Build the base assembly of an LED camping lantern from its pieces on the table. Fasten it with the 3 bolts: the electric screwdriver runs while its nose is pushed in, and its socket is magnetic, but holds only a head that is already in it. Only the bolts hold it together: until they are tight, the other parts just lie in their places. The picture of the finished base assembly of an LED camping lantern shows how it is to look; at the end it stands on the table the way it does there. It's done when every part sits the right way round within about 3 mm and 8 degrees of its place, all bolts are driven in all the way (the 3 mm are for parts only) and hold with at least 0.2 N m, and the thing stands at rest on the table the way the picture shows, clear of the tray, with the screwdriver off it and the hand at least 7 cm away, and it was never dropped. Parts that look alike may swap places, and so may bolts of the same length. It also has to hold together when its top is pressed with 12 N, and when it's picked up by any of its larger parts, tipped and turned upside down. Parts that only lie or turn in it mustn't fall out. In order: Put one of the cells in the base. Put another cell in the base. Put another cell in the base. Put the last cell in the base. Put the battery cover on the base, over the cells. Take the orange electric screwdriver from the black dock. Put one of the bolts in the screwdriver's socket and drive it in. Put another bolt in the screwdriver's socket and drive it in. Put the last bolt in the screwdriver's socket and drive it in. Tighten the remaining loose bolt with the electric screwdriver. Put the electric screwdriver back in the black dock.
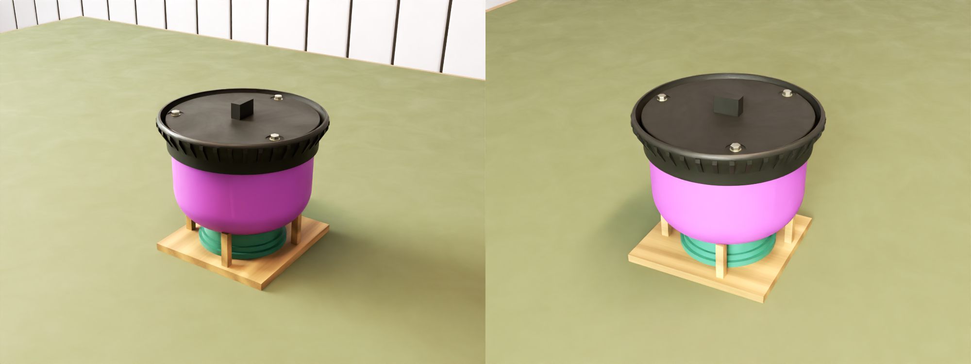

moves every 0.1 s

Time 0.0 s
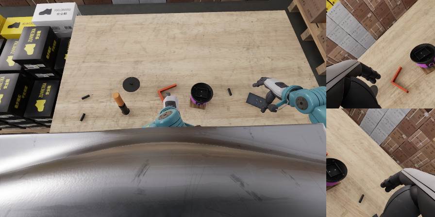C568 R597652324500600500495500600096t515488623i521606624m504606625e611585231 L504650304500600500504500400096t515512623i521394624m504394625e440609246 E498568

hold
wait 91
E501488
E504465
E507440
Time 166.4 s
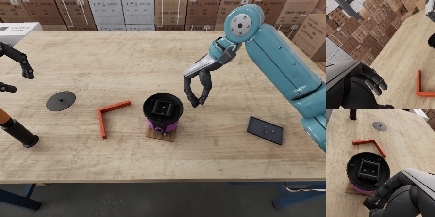C550 R527590330511592463424532557009t515533624i525556626m507557625e587569289 L416564320508598518458520411030t515476624i524431625m507431625e366537229 E500550

R467494498503482503500
R467494499504482503500
R467495499504482504500
R467497499504482504500
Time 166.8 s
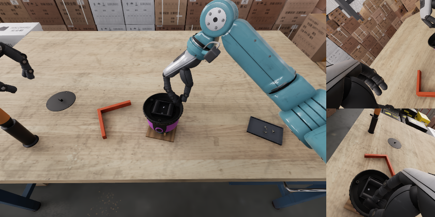C550 R512588329515595473409524533009t515533624i525556626m507557625e577567293 L416564320508598518458520411030t515476624i524431625m507431625e366537229 E500550

R468499498504482503500e480488508
R476504498503487502500
R486508499502493502500
R494508500
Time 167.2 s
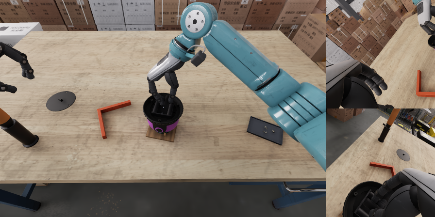C550 R503590329517596479404521518009t515533624i525556626m507557625e570564295 L416564320508598518458520411030t515476624i524431625m507431625e366537229 E500550

hold
R499500500500500500500
hold
R500500500
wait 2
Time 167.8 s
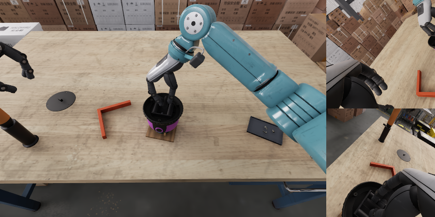C550 R502590329517596479404521518009t515533624i525556626m507557625e569565295 L416564320508598518458520411030t515476624i524431625m507431625e366537229 E500550

hold
hold
hold
Rm499495498
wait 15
R500501500
R500504500
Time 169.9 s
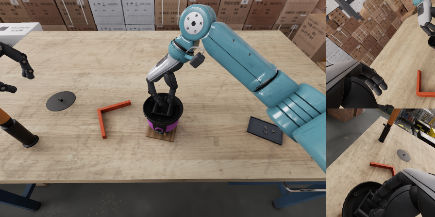C550 R502590329517596479404521518009t515533624i525556626m506557625e570565295 L416564320508598518458520411030t515476624i524431625m507431625e366537229 E500550

R500506500
R500506501
R500505501
R499505500
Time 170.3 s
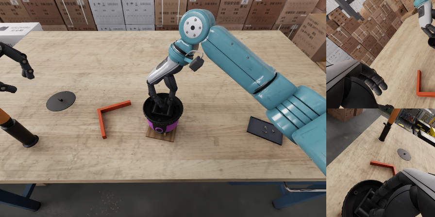C550 R502593329517596479404520518009t515533624i525556626m506557625e570566295 L416564320508598518458520411030t515476624i524431625m507431625e366537229 E500550

R499506500
R500506500
R500506501
R500506501
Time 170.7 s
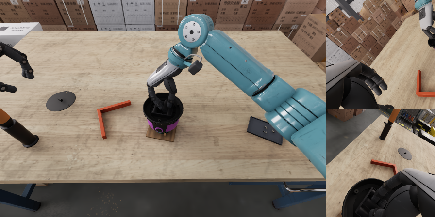C550 R502595330517596479404521518009t515533624i525556626m506557625e569567294 L416564320508598518458520411030t515476624i524431625m507431625e366537229 E500550

R500505501
R501503502
R501502502502500499500
R500501500504500499500
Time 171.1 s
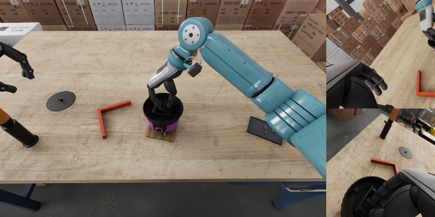C550 R502597330517596480404521518009t515533624i525556626m506557625e569567294 L416564320508598518458520411030t515476624i524431625m507431625e366537229 E500550

R500501499508500498500
R500502498510500498500
R500502498509500498500
R500503499506500499500
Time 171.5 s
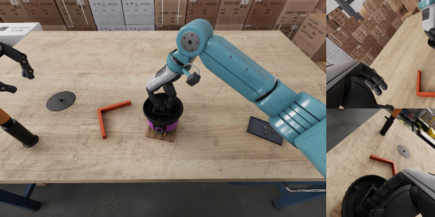C550 R502597330520598492404521521009t515533624i525556626m506557625e572569294 L416564320508598518458520411030t515476624i524431625m507431625e366537229 E500550

R500504500503500499500
R500500500500500500500
hold
hold
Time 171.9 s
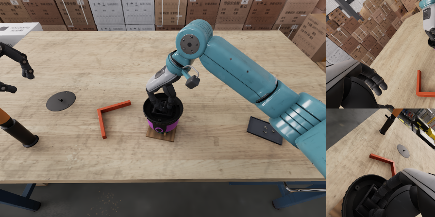C550 R502597330520598494405521521009t515533624i525556626m506557625e572569293 L416564320508598518458520411030t515476624i524431625m507431625e366537229 E500550

hold
hold
hold
Rt501513496
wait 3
Rt501507498i499496499m500498499
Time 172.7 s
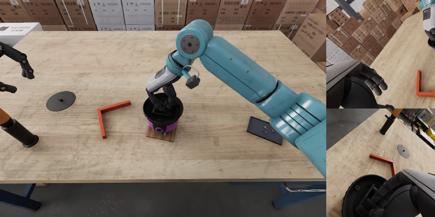C550 R502597330520598494405521521009t515533624i525556626m506557625e572569293 L416564320508598518458520411030t515476624i524431625m507431625e366537229 E500550

Rt501500500i500499500m500499500
Rt500499500i500501500m500501500
Rt500498500i500502500m500502500
R501500500m500503500
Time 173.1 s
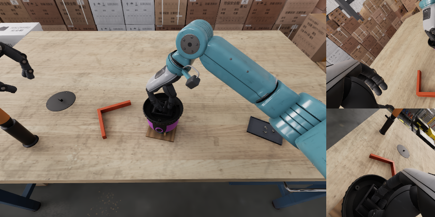C550 R502597330520598494405521521012t515531624i525558626m506558625e572569293 L416564320508598518458520411030t515476624i524431625m507431625e366537229 E500550

Rt500499500i500502500
hold
Rt500501500
Rt500502500
Rm500501500
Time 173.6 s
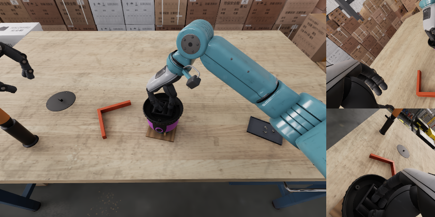C550 R503597330520598494405521521013t515532624i525560626m506560625e573569293 L416564320508598518458520411030t515476624i524431625m507431625e366537229 E500550

hold
R500499500501501499500m500502500
R500497499t500502500i499500499m500501500
R500496499
R501497499501500500500t500504500i499493499m500496500
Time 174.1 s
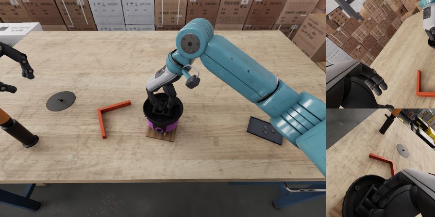C550 R503596329521598494405521522012t516533624i524559625m506561625e573568293 L416564320508598518458520411030t515476624i524431625m507431625e366537229 E500550

Rt500504500i500495500
R500500500t500504500i500495500m500496500
R500501500t500504500i500495500m500496500
Rt499504500i500496500m500496500
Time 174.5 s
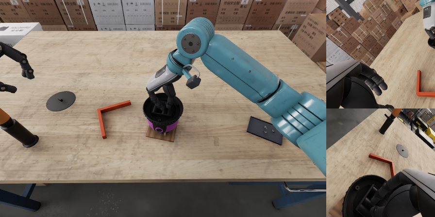C550 R503596329521598495405521522002t516538624i524553626m506556625e573568293 L416564320508598518458520411030t515476624i524431625m507431625e366537229 E500550

Rt499504500m500496500
Rt500504500m500496500
Rt500503499i499498499m500499499
Rt501508497i499496498m500497498
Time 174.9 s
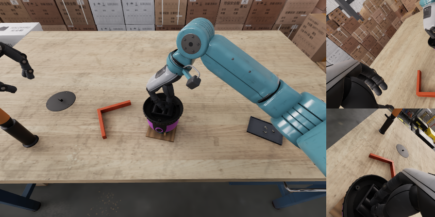C550 R503596329521598495405521522000t515541624i524551625m506552625e573568293 L416564320508598518458520411030t515476624i524431625m507431625e366537229 E500550

Rt501512495i498494497m500495497
Rt502512496i498494498
hold
hold
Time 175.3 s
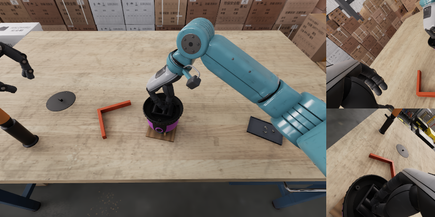C550 R503596329521598495405521522000t515544624i523550625m507551624e573568293 L416564320508598518458520411030t515476624i524431625m507431625e366537229 E500550

R500501500
R500502500
R500502500
R500502500
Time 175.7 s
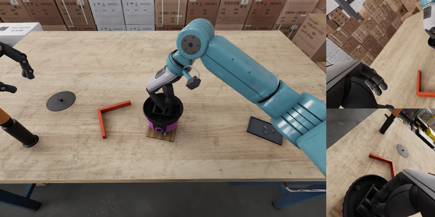C550 R503597329521598495405521522000t515544624i523550625m507551624e573569293 L416564320508598518458520411030t515476624i524431625m507431625e366537229 E500550

R500500500
hold
hold
hold
